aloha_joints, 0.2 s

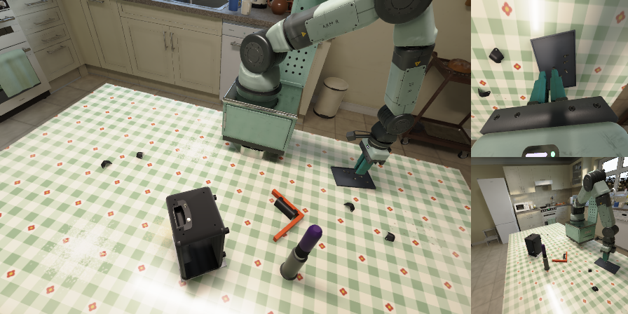R joints -68 50 14 114 -30 19 2, 77 396 73, -2 1 -100, -97 -24 2, 11. Camera 764 76 651, -70 -14 -70, -28 95 9
[-1.182, 0.867, 0.247, 1.990, -0.527, 0.336, 0.037, 0.12]

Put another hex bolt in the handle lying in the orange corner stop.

[-1.218, 0.926, 0.262, 1.925, -0.593, 0.362, -0.044, 0.12]
